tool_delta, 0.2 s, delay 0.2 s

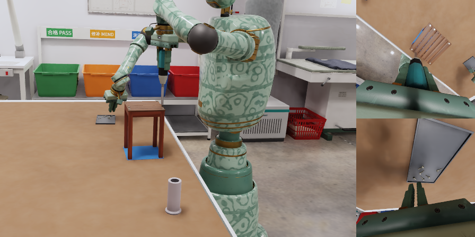R -318 542 1946, -27 87 42, -84 0 -54, 8. L -44 225 1455, 1 100 1, -63 0 78, 34. Base. Camera 588, 1 28 96, 100 -5 0

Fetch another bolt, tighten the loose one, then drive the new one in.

R500500500500500500501 L500499500500500500466 B500500500
